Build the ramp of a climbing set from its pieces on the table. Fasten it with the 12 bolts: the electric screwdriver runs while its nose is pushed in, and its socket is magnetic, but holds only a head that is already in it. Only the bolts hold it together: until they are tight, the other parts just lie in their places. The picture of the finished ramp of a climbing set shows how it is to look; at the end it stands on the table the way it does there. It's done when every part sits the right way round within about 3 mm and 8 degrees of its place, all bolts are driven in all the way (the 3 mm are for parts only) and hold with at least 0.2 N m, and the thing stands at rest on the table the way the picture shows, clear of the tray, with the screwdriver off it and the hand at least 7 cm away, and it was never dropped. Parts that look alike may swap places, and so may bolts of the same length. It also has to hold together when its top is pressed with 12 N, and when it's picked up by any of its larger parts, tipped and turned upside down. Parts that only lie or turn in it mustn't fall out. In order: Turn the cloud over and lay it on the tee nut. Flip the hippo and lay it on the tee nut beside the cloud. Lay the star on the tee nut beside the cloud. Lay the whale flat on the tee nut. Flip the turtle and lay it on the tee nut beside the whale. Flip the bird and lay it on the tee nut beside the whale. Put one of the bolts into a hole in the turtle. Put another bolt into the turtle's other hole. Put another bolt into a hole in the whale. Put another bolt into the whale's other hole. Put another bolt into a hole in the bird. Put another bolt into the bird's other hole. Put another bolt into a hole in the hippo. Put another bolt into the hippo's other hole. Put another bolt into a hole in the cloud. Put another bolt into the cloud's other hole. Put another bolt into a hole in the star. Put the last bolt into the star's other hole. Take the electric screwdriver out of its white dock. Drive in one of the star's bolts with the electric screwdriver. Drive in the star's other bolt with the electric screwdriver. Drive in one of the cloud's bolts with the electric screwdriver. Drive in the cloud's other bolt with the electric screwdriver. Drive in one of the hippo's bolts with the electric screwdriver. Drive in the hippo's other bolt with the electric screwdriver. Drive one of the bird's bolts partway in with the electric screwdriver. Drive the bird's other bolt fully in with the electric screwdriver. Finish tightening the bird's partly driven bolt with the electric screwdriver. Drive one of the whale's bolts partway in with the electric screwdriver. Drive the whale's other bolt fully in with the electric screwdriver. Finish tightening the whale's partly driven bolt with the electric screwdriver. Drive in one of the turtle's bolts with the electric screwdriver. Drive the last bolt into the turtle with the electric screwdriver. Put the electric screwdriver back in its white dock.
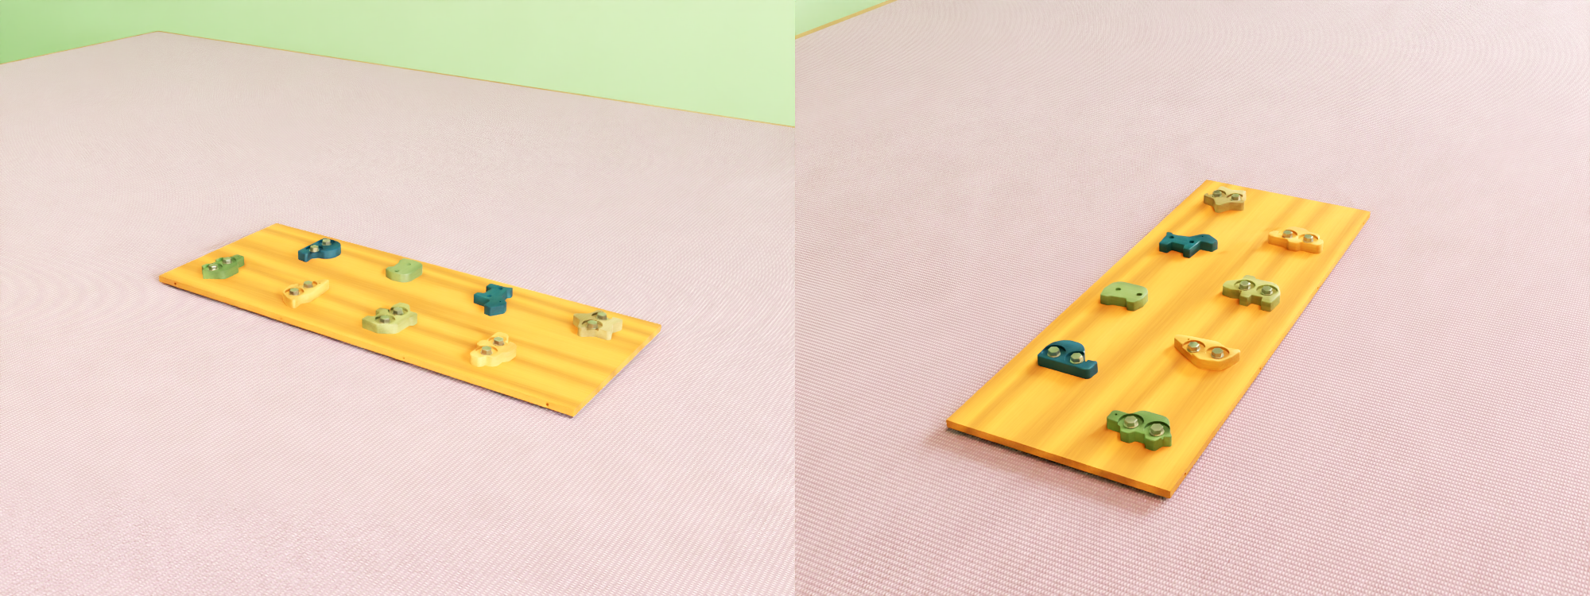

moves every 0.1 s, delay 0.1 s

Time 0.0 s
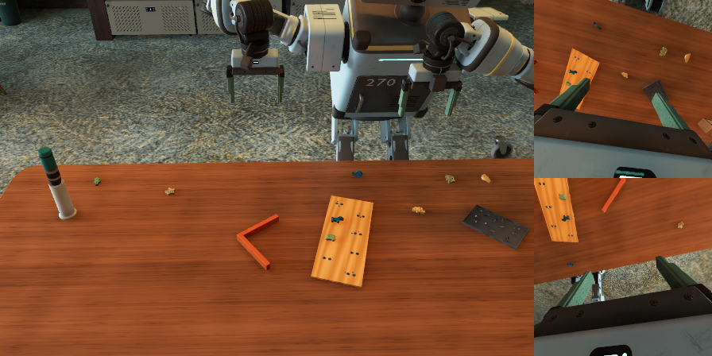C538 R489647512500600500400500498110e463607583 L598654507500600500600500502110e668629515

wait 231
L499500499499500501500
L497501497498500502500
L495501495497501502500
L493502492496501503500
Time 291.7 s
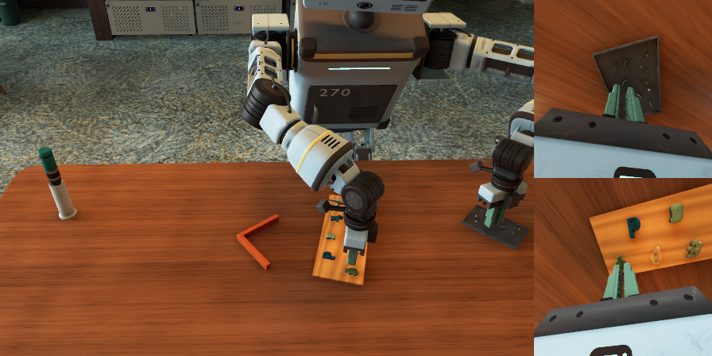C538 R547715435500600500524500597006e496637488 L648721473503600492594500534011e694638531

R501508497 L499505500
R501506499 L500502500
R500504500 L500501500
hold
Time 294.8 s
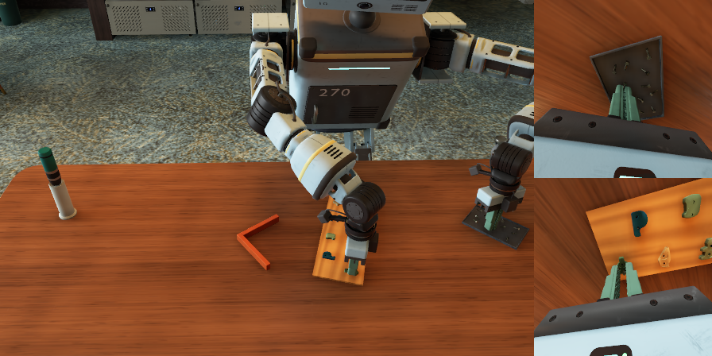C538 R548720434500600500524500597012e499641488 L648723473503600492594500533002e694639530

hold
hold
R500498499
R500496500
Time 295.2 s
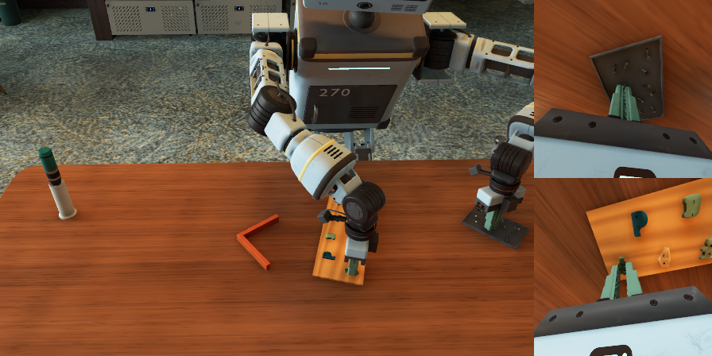C538 R548720434500600500524500597012e499641488 L648723473503600492594500533002e694639530

R500495500
R500496500
R500497500
hold
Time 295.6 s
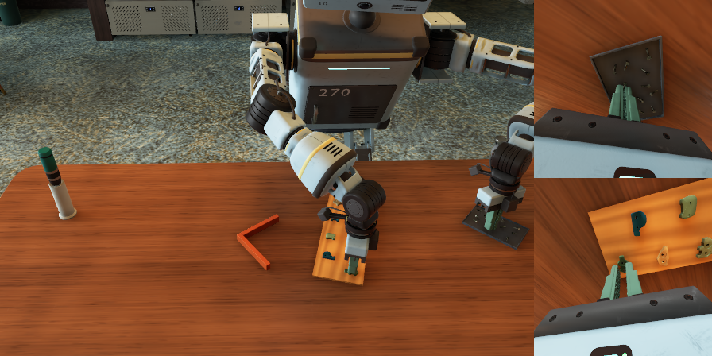C538 R548718434500600500524500597012e499640488 L648723473503600492594500533002e694639530

hold
hold
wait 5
R500498500 L500499500
R500494500 L500496500
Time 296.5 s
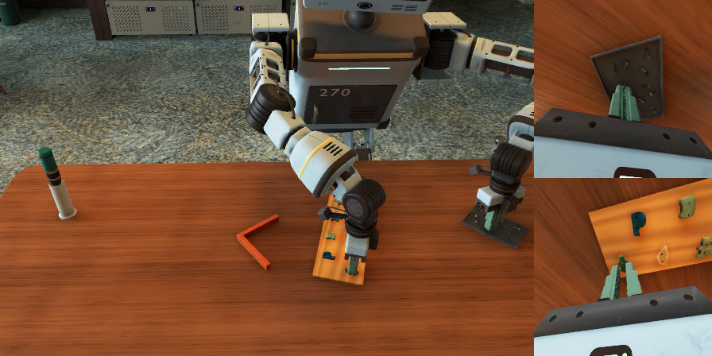C538 R548718434500600500524500597012e498639488 L648723473503600492594500533002e694639530

R500489501500500499500 L499490499
R500484504500499497500 L494484500500498502500
R500483509500498496500 L486482500500494504500
R500486515500497494500 L476486499501488508500
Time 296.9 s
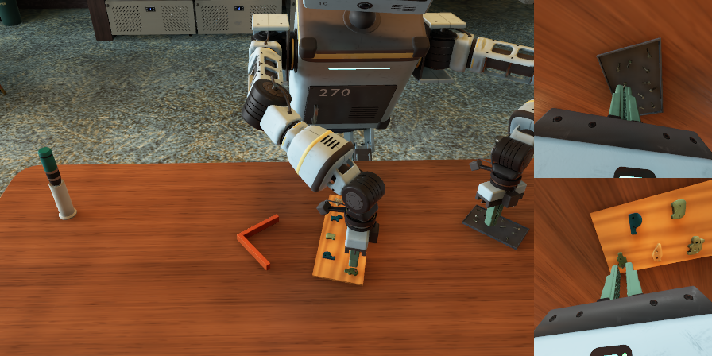C538 R548713435502600500523500597012e496636488 L647719473502600492594501534002e695638531

R500490519500496491500 L465490498502484511500
R500492520500496490500 L458494497503481513500e492499487
R500491520500496490500 L454495497503479515500
R500491521501495490500 L455495497505478515500
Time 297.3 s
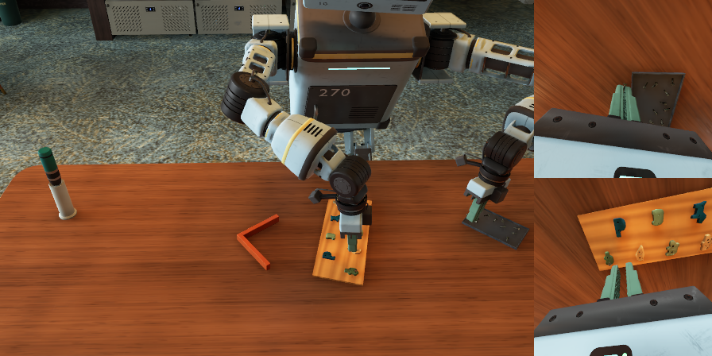C538 R548708443515599499517498598012e483632490 L630714472486599494580515558002e692637527

R500491521500495490500 L455495497506479515500
R500492521499496490500 L454495498507479515500e489504485
R499492521500496490500e475497508 L454496499508479514500
R500491522500496491500 L454494499509480514500
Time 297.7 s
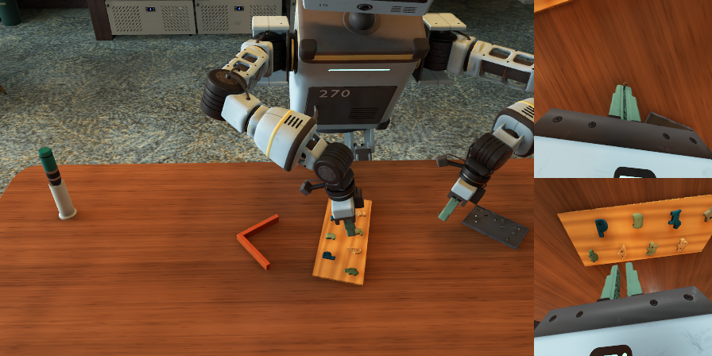C538 R549704451528596499511497599012e471632493 L613712471468595495556523580002e687639521

R501489521499496490500 L454492498510481515500
R501492522499496490500 L454494499511481515500
R500491521499496490500 L454492498512481514500
R500492521499496491500 L454493498513482514500
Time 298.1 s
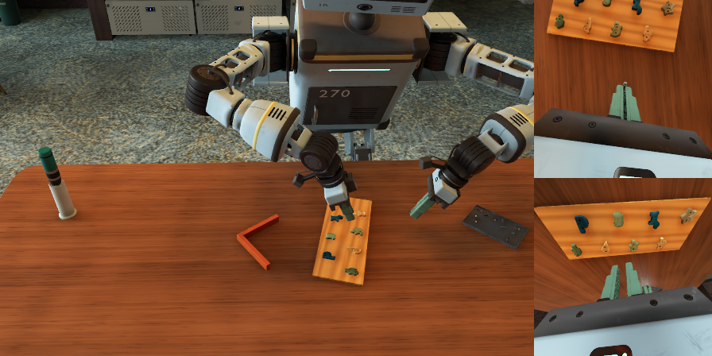C538 R549700462543590500504498600012e460631497 L590709471448585497522516596002e681642514

R502495519499496491500 L456495499512485512500e482508485
R508498514499497493500 L462496499509489509500
R513501510499498496500 L469497500505493506500
R518505506500499498500 L476499500502497503500
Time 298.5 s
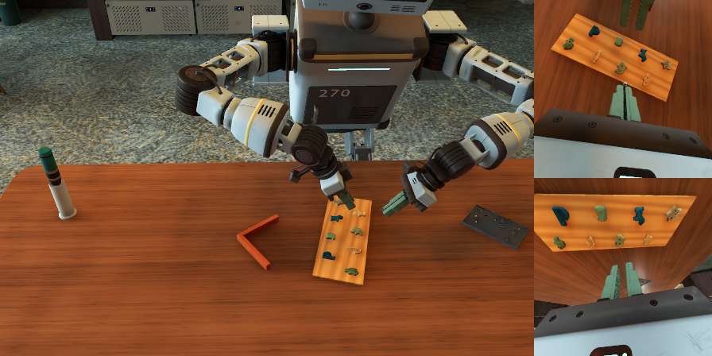C538 R551698469553585501499500600012e453633501 L572707471436577499500501600002e674645508

R518507502 L481500500501499501500
R514506500 L487500500
R509503500 L493499500
R504501500 L497499499
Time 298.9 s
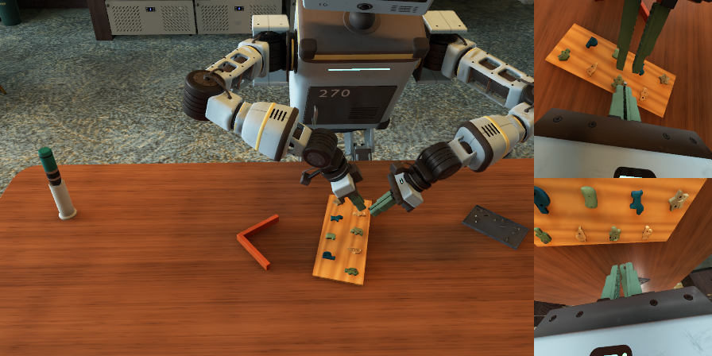C538 R558700470554584501498500600012e458635498 L564706471435576499498500600002e668646504

hold
hold
hold
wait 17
R501502500
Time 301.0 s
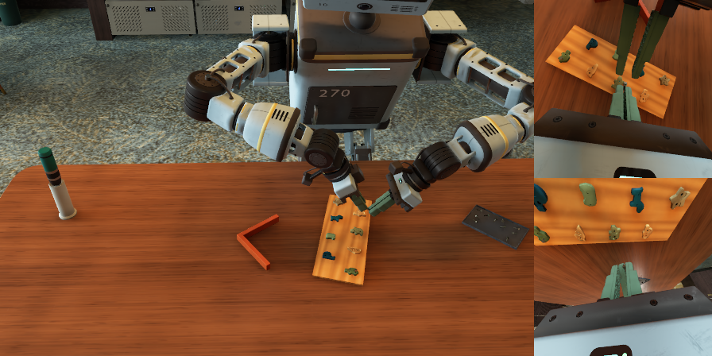C538 R558700470554584501498500600012e459635498 L564706471435576499498500600002e667646504

R502504501
R503507501500500499500
R504508501
R504507500
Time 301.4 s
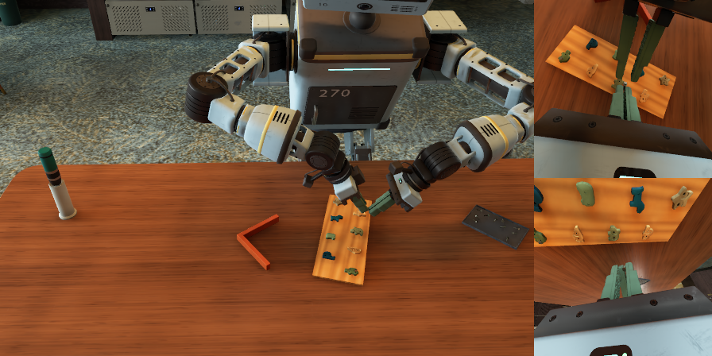C538 R559702470555584501498500600012e459636497 L564706471435576499498500600002e667646504

R503504500
R502502500
R501501500
hold
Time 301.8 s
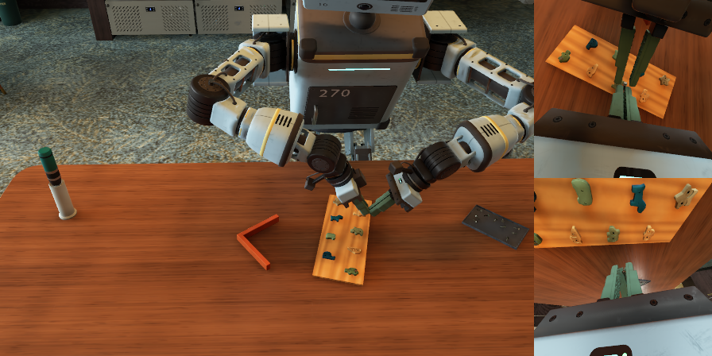C538 R560704470555583501498500600012e461637497 L564706471435576499498500600002e667646504

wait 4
R500500500500500500488
hold
hold
hold
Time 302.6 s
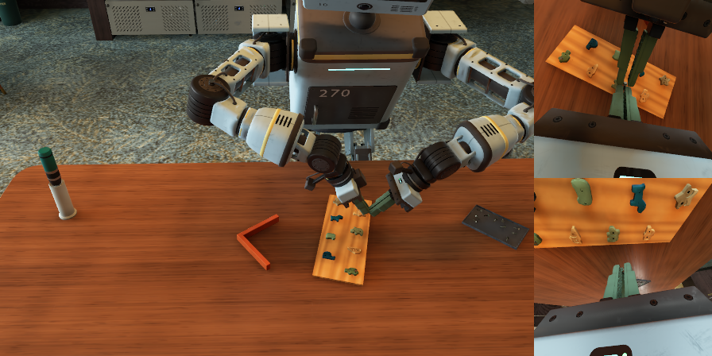C538 R561704470555583501498500600007e461637497 L564706471435576499498500600002e667646504

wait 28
L500500500500500500507
hold
hold
hold
L501500500
R499499500 L502500501
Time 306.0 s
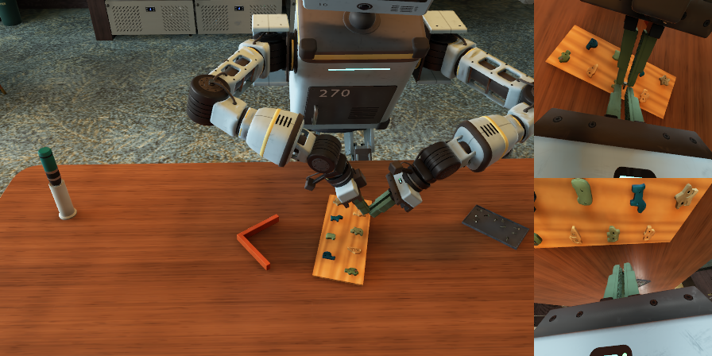C538 R560704470555583501498500600006e461637497 L564706471435576499498500600008e667646504

R497496499 L505500501
R494492497501500501500 L511500500
R490491492501501504500 L517500500501498500500e512497509
R486494481502503509500 L524500501505495499500
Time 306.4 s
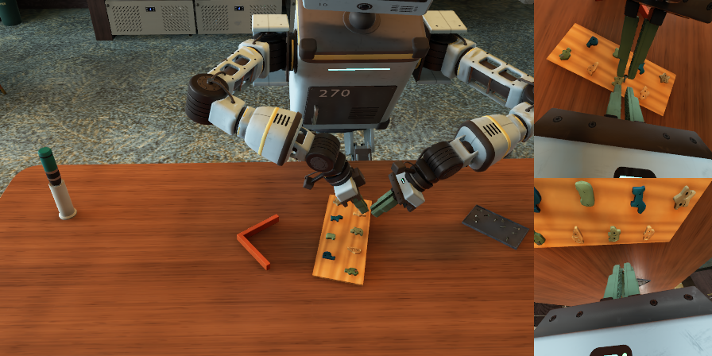C538 R559702470555584502498499600006e460637497 L566706471435576499498500600008e669646505

R483499470502506515500 L528500501509491497500
R481507460503508520500 L531502502513485496500
R480510453502510523500 L532501501515480494500
R481512452501510524500 L532502501516479494500
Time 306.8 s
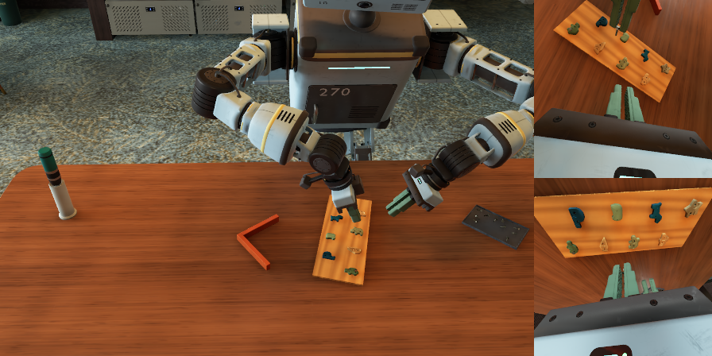C538 R553701460540591501505497600006e467632494 L576706471437578499487491599008e676644510

R482512454500509522500e550497489 L532501501517478494500e512487510
R486515463500508518500 L533501501516477493500
R490516474499506513500 L533500500515477493500
R494515487499503507500 L533501501515477493500
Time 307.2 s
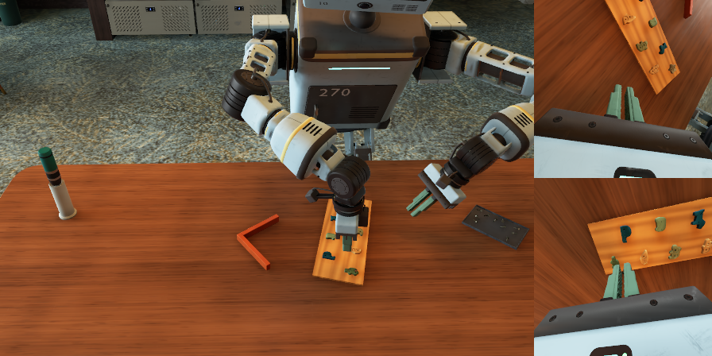C538 R544708439506600501521498598006e486631489 L592707471446584499451469581008e682639515

R498511495 L533501502515476494500
L532501502514476494500
L532502502513476493500
L533503502512476493500e508491510
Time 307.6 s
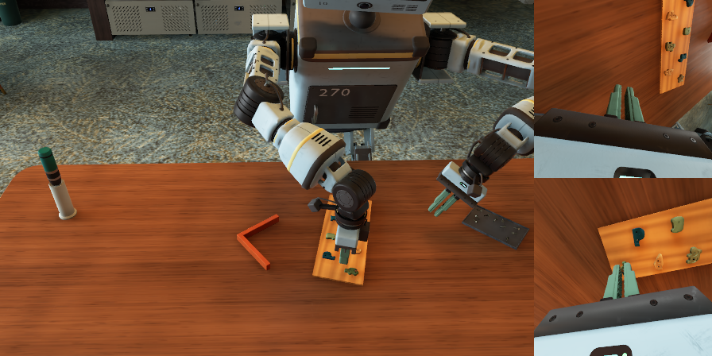C538 R542712435500600500524500597006e491634489 L607707472454589500423460550008e687636521

Re500499500 L533503502512475493500
R499500500 L533501501511475493500e507494511
L533500499510475493500
L533505503511475493500
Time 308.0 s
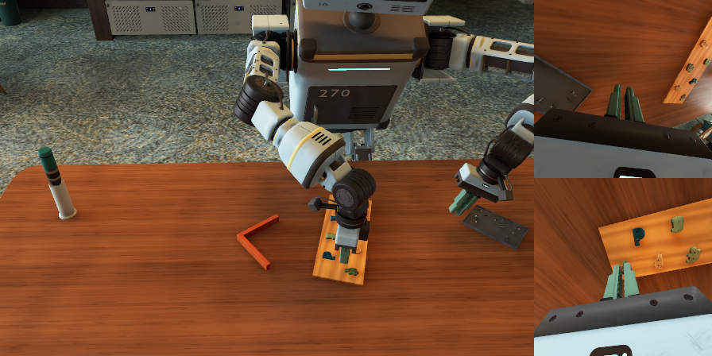C538 R542711435500600499524500597006e491634489 L621708472463593500408464511008e691632526

L532501501509474492500
L533501501508474492500
L533501501508474493500
L533501501507474493500
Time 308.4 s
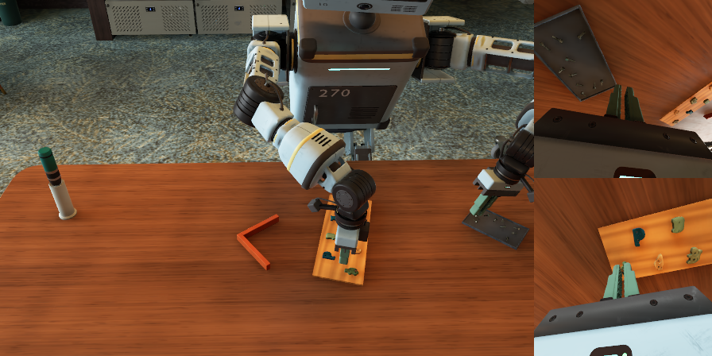C538 R542712435500600500524500597006e491634489 L634709473472596502407474474008e694632531

L534502501507473492500e504495509
L534502501506473492500
L533502500505474492500e505503509
L531504501505475493500
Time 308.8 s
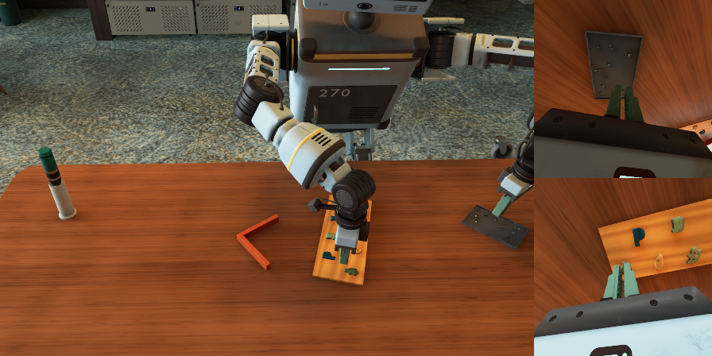C538 R542712435500600500524500597006e491634489 L650710473483599503427489433008e696630535

L527507501503478494500
L519512501502484495500
L511516501501490497500
L504515500
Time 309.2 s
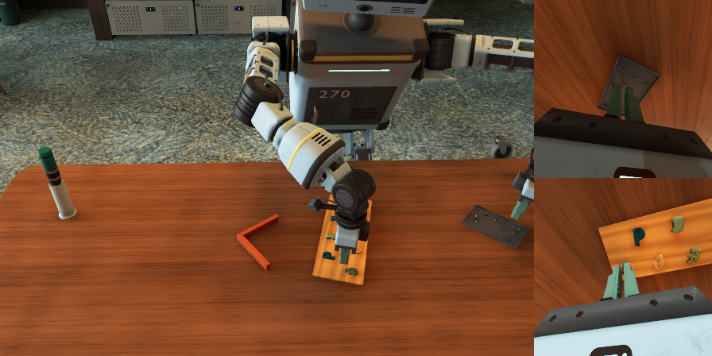C538 R542712435500600500524500597006e491635489 L662713473491600504452499412008e698633537

L501511500
L500505500
hold
hold
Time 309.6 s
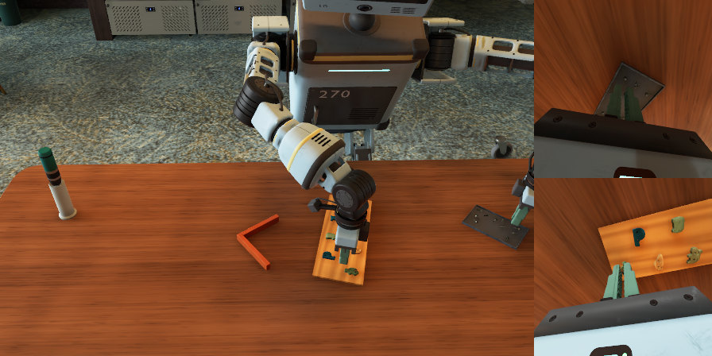C538 R542712435500600500524500597006e491635489 L663718473492600503455499411008e697634536

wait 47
R501502500 L500502500
R504505500 L500506500501499500500
R506508499 L500509500e500507498
R506510499 L499511500500499500500
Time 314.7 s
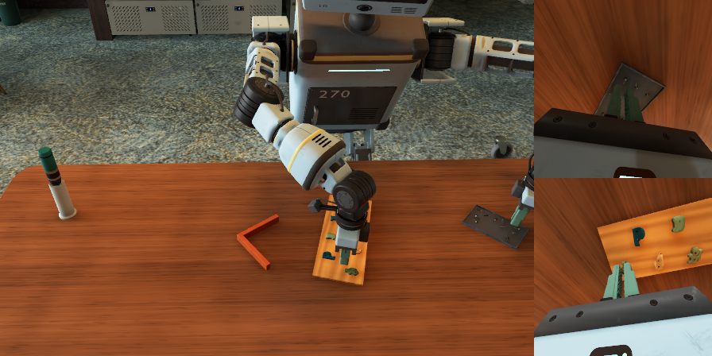C538 R543713435500600500524500597006e492635488 L663719473492600504455500411008e697634536

R505510500 L499510501
R503507499 L500506500
R501507500 L500504500500499500500
R500504499
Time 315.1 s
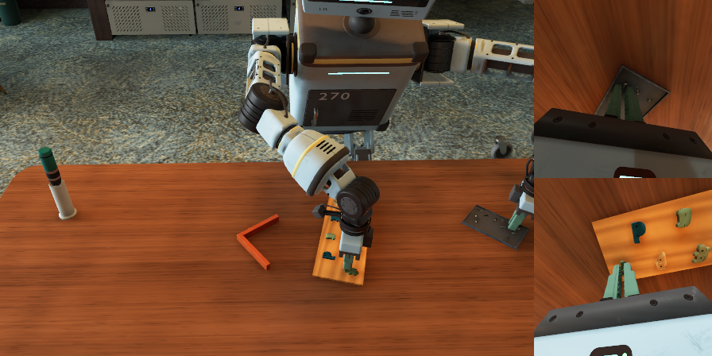C538 R545717435500600500524500597006e494639488 L663723474492600504456500410008e697637535

R500503499 L500501500
R500502500
R500502500
hold
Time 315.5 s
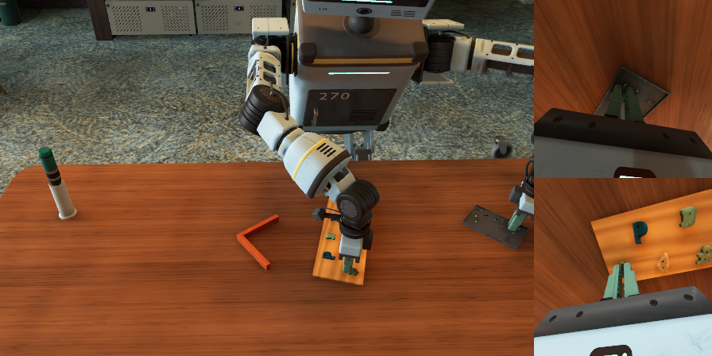C538 R545719435500600500524500597006e494640488 L663723473492600504457500410008e697637535

hold
hold
hold
hold
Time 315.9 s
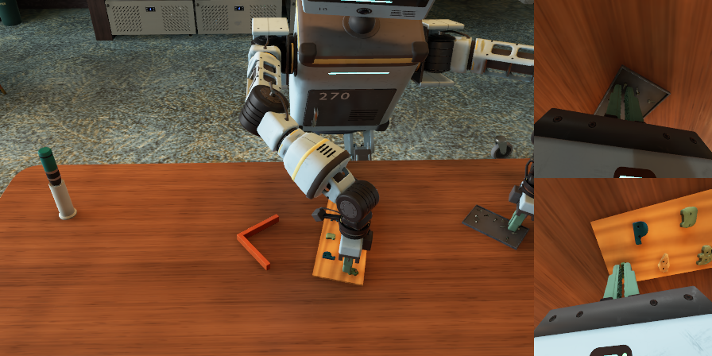C538 R545719435500600500524500597006e494640488 L663723473492600504457500410008e697637535

hold
hold
hold
hold
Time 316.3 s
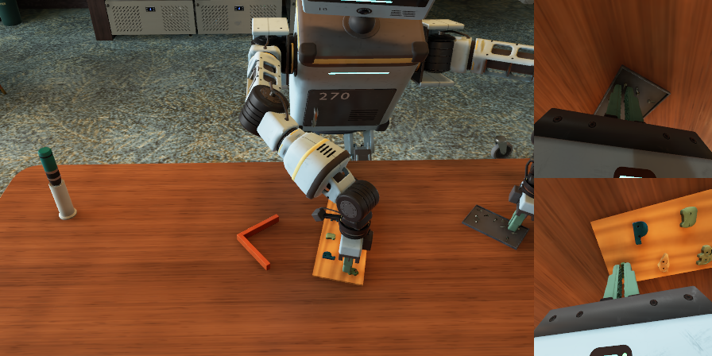C538 R545719435500600500524500597006e494640488 L663723473492600504457500410008e697637535

R500501501
R500502501
R500503500
hold
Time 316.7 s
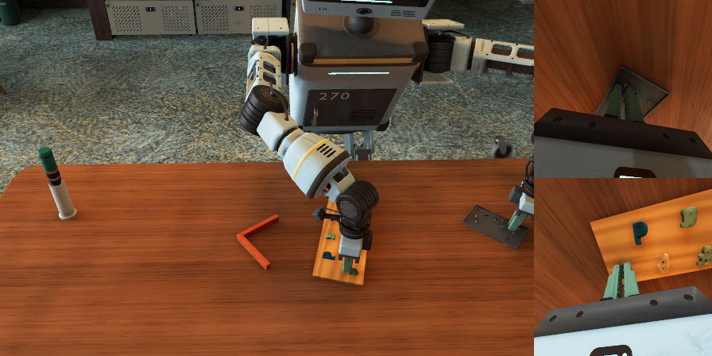C538 R545719435500600500524500597006e494640488 L663723473492600504457500410008e697637535

R500501500
hold
hold
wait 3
R500500500500500500514 L500501500500500500497
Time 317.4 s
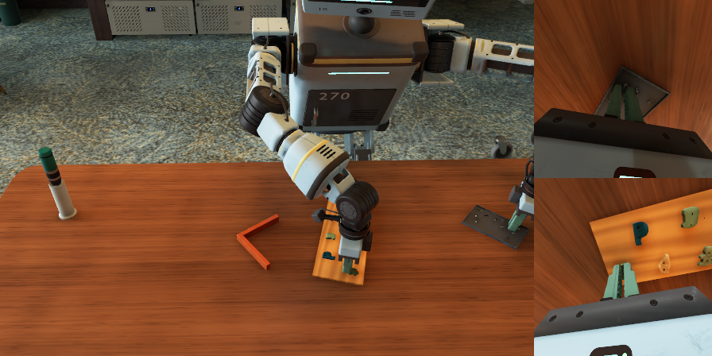C538 R545720435500600500524500597006e494641488 L663723473492600504457500410008e697637535

R500500500500500500506
hold
hold
L500501500500500500497
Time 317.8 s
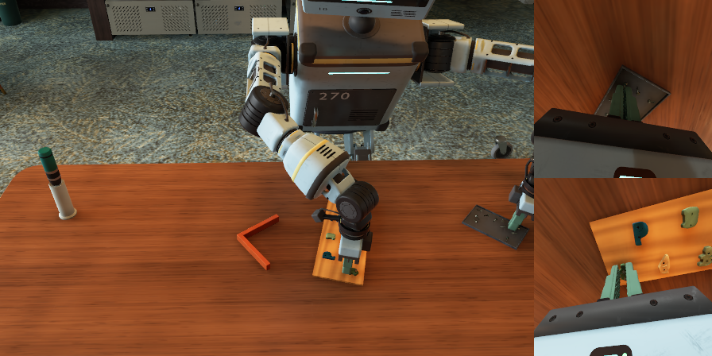C538 R545720435500600500524500597012e494641488 L663723473492600504457500410002e697637535

hold
hold
L500501500500500500507
R500499499
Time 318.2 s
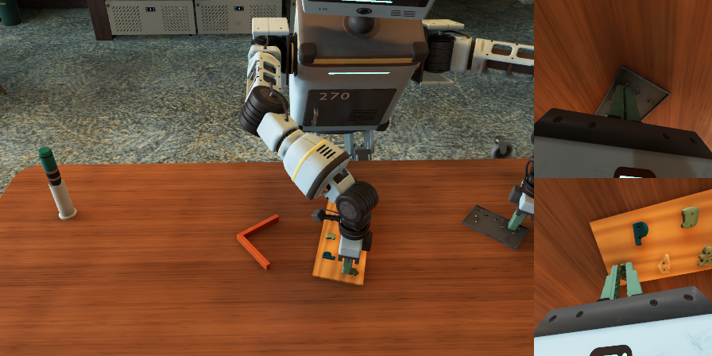C538 R545720435500600500524500597012e494641488 L663723474492600504457500410002e697637535

R500497500
R501495500
R500495500
R500497500
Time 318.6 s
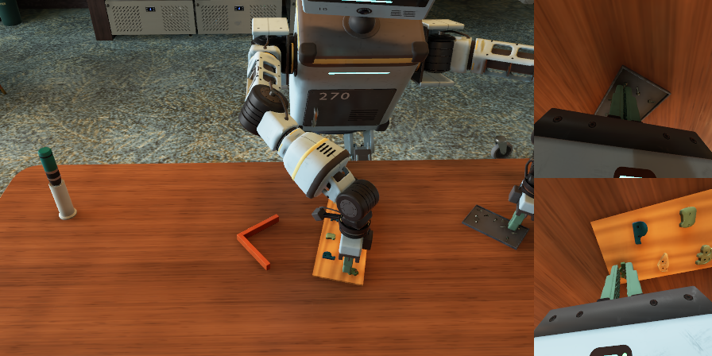C538 R545718435500600500524500597012e494640488 L663723474492600504457500410002e697637535

hold
hold
R500500500
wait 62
R500497499 L500499499500500500490
R500493500 L500494499
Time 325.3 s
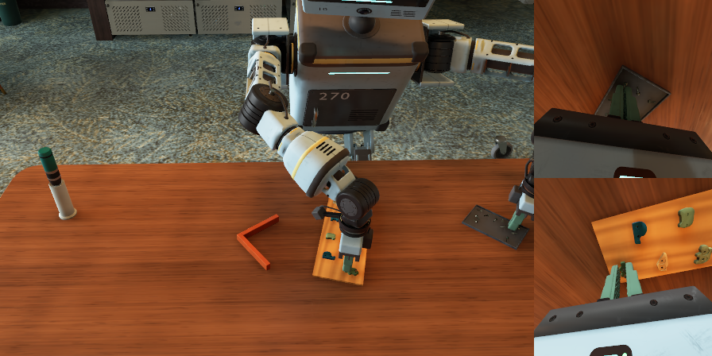C538 R545718435500600500524500597012e494639488 L663723474492600504457500410002e697637535

R501487501 L498487499500502501500e502502505
R501483503500499499500 L494482500499505501500
R501484506500498497500 L488484500499510503500
R501489510500498496500 L479488499498517505500
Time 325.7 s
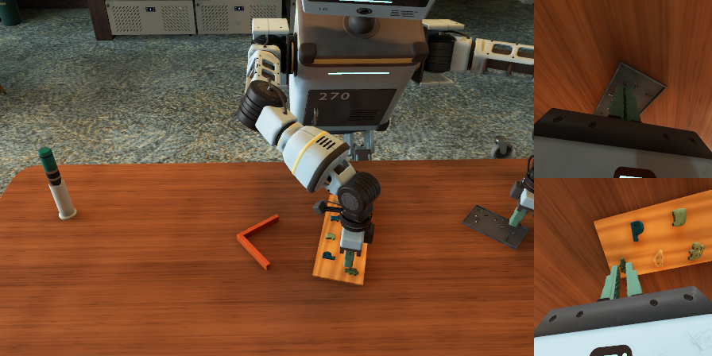C538 R545714435501600500524500597012e493636488 L662719473491600504455499411002e698637537

R501493511500498495500 L472493498497523506500
R501495512500498494500 L469495497495526507500
R500496512500497494500 L468496498495527508500
R501495512500497494500 L469496498494527508500
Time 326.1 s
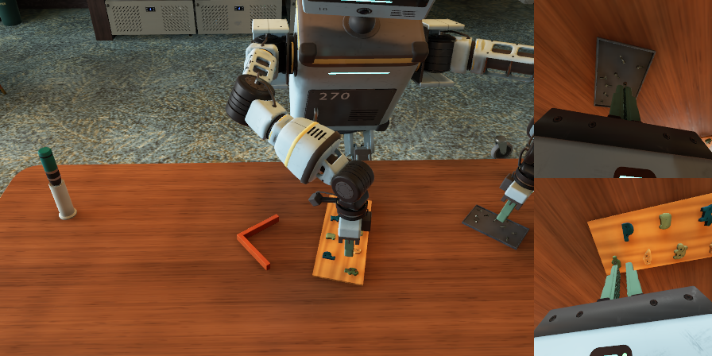C538 R546709440508600500520499598012e485633489 L651714473484599503429490431002e697637535

R502495513500497494500 L468497498493527507500
R501495513500497494500 L468497498492526507500
R500495513500498494500 L467498499492526507500e494500490
R500495512500498494500 L467497499492526507500
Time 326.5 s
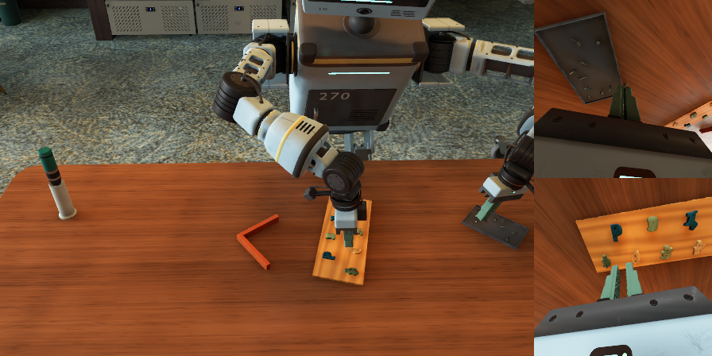C538 R546707446517599500515498599012e477632491 L637713472474597502409476466002e695638531

R501496512500497494500 L467497499491526507500
R501497513500497494500 L467497498490526508500
R501495513500497494500 L468496497489526508500
R501494512500497494500 L468497498489525507500
